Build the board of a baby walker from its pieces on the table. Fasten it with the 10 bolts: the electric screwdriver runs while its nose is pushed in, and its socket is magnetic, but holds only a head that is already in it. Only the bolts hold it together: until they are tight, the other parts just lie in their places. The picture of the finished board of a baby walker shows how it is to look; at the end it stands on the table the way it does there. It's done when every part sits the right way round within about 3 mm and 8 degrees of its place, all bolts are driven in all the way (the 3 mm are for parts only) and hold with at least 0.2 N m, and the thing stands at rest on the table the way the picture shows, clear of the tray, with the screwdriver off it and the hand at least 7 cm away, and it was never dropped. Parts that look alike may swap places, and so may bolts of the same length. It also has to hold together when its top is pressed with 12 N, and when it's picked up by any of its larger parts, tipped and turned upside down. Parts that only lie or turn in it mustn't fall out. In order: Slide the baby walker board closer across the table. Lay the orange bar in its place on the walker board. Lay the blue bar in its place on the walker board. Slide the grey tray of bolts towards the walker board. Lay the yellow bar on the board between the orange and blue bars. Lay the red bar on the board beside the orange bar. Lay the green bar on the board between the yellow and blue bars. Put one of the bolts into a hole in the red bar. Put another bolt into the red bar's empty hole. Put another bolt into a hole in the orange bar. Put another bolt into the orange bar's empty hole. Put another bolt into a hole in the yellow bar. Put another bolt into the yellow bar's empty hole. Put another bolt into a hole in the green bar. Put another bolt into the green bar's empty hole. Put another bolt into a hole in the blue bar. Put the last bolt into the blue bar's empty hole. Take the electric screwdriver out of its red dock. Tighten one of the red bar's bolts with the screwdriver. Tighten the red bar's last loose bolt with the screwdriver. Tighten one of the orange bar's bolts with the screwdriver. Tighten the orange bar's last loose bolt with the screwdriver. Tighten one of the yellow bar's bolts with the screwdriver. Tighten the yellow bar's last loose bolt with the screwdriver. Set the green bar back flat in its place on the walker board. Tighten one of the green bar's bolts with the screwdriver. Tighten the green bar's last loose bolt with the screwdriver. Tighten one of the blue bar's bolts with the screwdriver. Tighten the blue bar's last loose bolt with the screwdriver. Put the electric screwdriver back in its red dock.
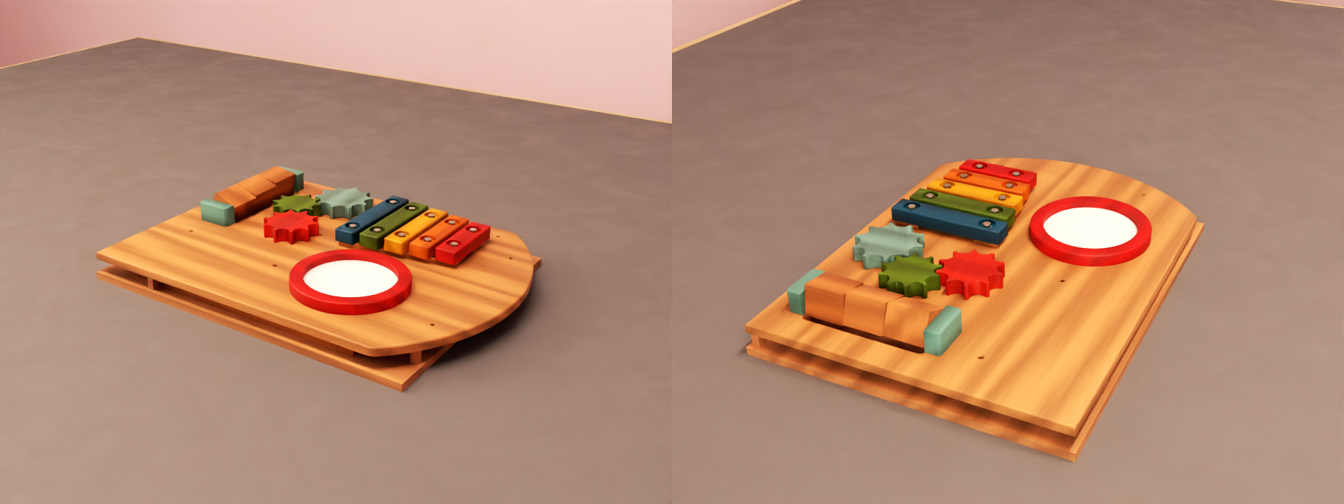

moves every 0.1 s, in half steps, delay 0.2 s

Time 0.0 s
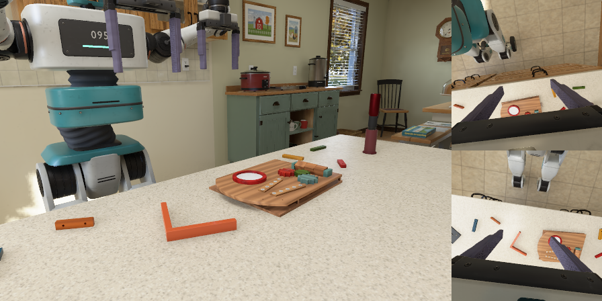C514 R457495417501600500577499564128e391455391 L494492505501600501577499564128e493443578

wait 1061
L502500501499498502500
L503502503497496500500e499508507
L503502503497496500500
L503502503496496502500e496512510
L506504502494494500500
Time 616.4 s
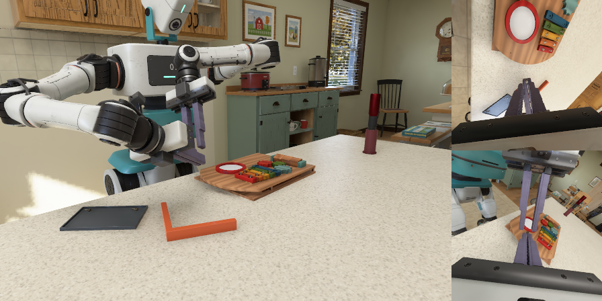C514 R483549422547547575588465467002e387511408 L480543422513583445588465468018e534482502

L503504497500500500504
hold
hold
L500500500500500500497
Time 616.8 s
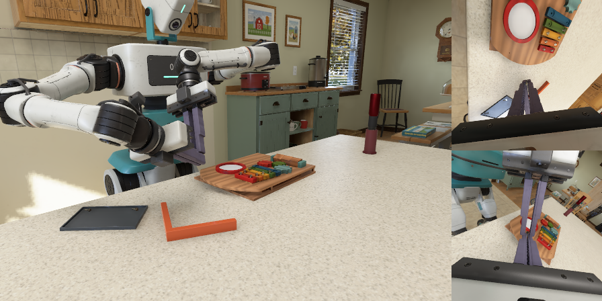C514 R483549422547547575588465467002e387511408 L481545421513583445588465468012e533482502

hold
hold
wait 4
L497500500500500500497
hold
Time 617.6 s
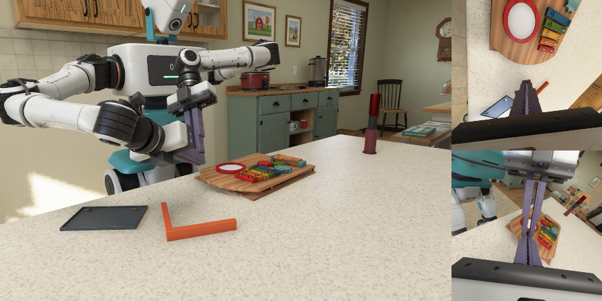C514 R483549422547547575588465467002e387511408 L481545421513583445588465468007e533482502

R500500500
L500500500
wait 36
R500500500500500500514
R500500500500500500508
hold
hold
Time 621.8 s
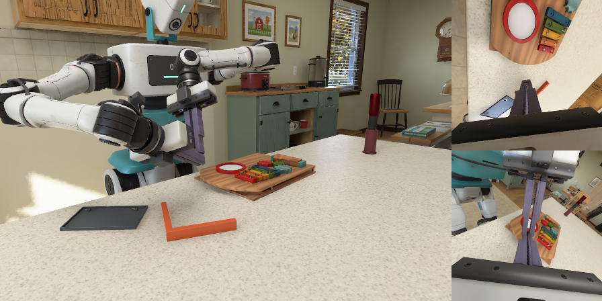C514 R483549422547547575588465467002e386511408 L481545421513583445588465468006e533482502

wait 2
L500498500
R495496490 L497490503
R489492479499500502500 L498480506
R478488465495500506500 L518486516502494507500
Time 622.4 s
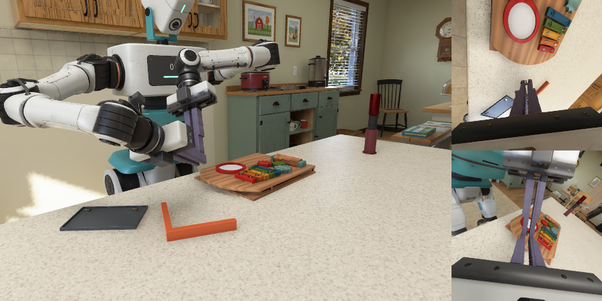C514 R483549421547547575588465467010e386510408 L481544421513583445588465468006e533482502

R464490453488502511500 L546498524504488514500
R450502448475506526500e474456496 L570508529504486520500
R439516452460510540500 L582514534506484524500
R438522456452514546500 L590518534506482524500
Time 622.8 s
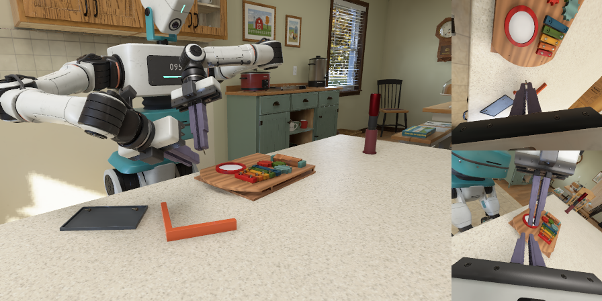C514 R475547411543559568590471468010e384505407 L489543426509585448593474474006e542483509

R441524459449516546500 L591520532507482522500
R441524459449516543500 L584522534508484521500
R439520457448518542500 L575522533507486519500
R442522460450518539500 L553530528505488512500
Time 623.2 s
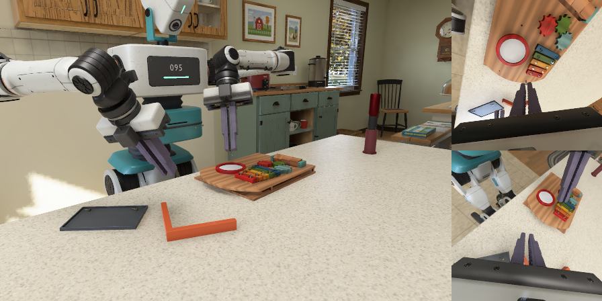C514 R461552402523590536593490465010e377495408 L509547434501588453599492486006e554489525

R447526467455516533500 L532538518503492505500
R464536477467512522500 L515534508
R481540486481506513500 L506522502502500501500
R491536495 L503512500
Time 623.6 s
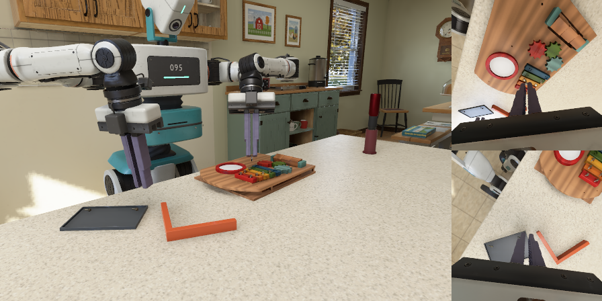C514 R451557395504600504590498456010e375492408 L517554438498589455600498491006e558494533

R496524499499500502500e500500500
R497512500 L500500500
hold
hold
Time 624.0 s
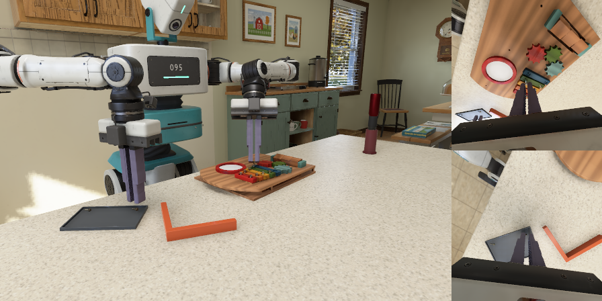C514 R449563394500600499589499454010e375493408 L517555438497589455600499491006e558494533

hold
hold
hold
hold
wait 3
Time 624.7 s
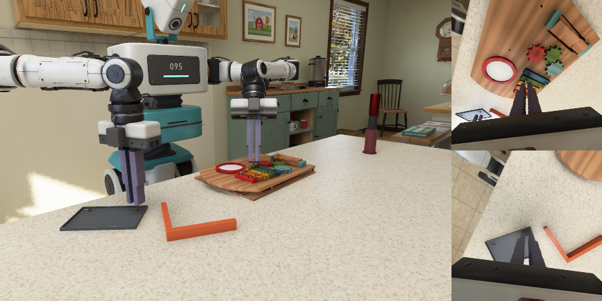C514 R449563394500600499589499454010e375493408 L517556438497589455600499491006e558494533

hold
L500500500499500502500
hold
hold
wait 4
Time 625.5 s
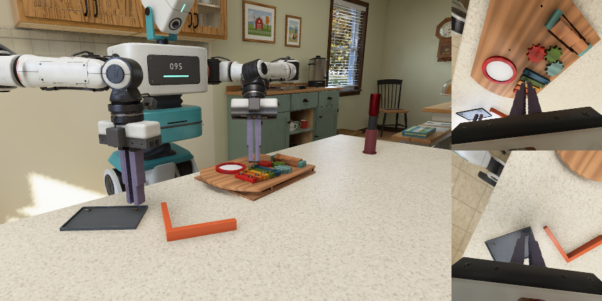C514 R449563394500600499589499454010e375493408 L517556438496589455600499491006e558494533

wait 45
L500504500
L500506500
L500506500
L500506500
L500506500
L500504497
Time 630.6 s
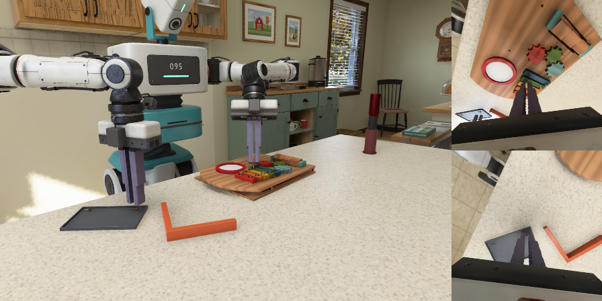C514 R449563394500600499589499454010e375493408 L517557438497589455600499491006e558495533

hold
L503502497
L503502500
hold
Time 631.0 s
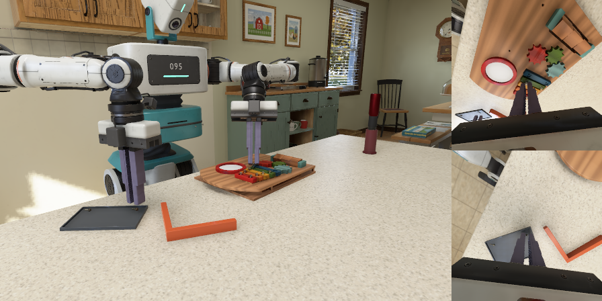C514 R449563394500600499589499454010e375493408 L517557438496589455600500491006e558495533

L500502500
hold
hold
L501502498
hold
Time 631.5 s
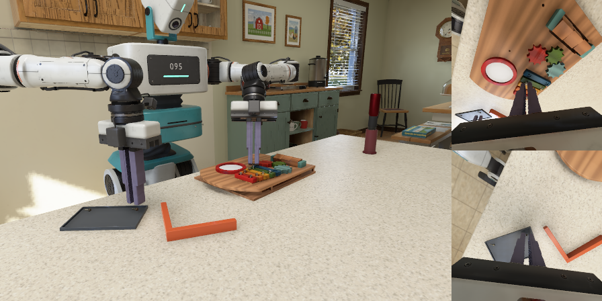C514 R449563394500600499589499454010e375493408 L517557438496589455600500491006e558495533

hold
hold
hold
hold
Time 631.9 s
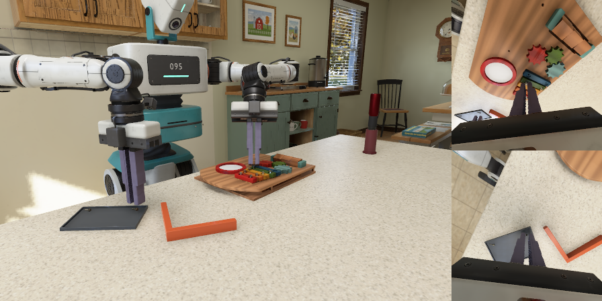C514 R449563394500600499589499454010e375493408 L517558438496589455600499491006e558495533

hold
hold
hold
hold
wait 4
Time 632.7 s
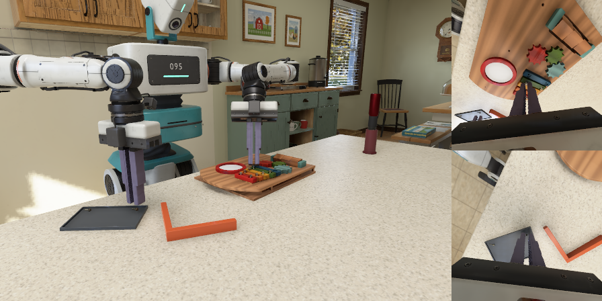C514 R449563394500600499589499454010e375493408 L517557438496589455600499491006e558495533

hold
hold
hold
hold
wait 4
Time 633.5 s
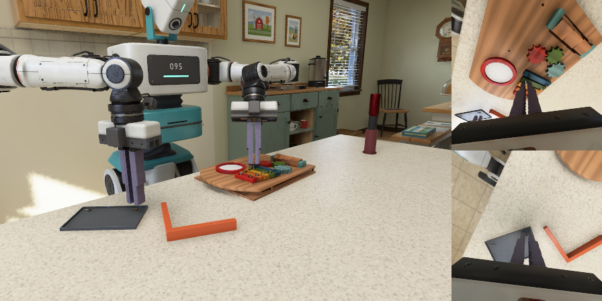C514 R449563394500600499589499454010e375493408 L517557438496589455600499491006e558495533

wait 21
R500502500500502500500 L502502501
R501506498500506500500 L500504503
R501512498500508500500 L500506503500500500504
R501516498500508500500
R500514500500506500500 L500498500
R500510500 L498488499
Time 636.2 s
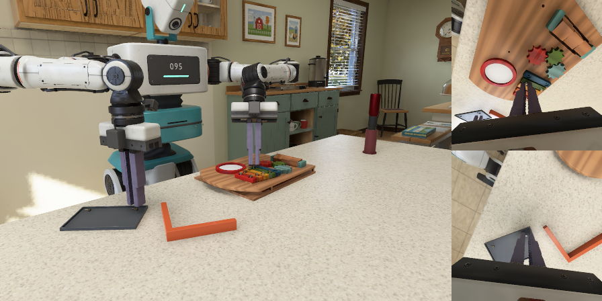C514 R449566394500600499586499450010e375494408 L517558438496589455600499491006e558496533

R500508500500500500497 L493474496500500497500
L477458490498504493500
L455452482496510489500
L436460473495514485500
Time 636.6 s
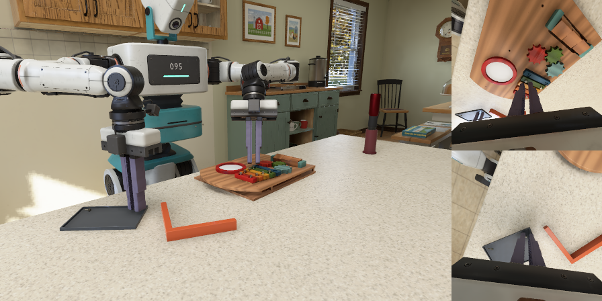C514 R449567394500600499586499449010e376494408 L515553437498589454599497490010e557493531

R499500502500500500497 L423470470493516481503
L417476470493516478500
R500500500 L417478473493516478504
L422478474494516479500
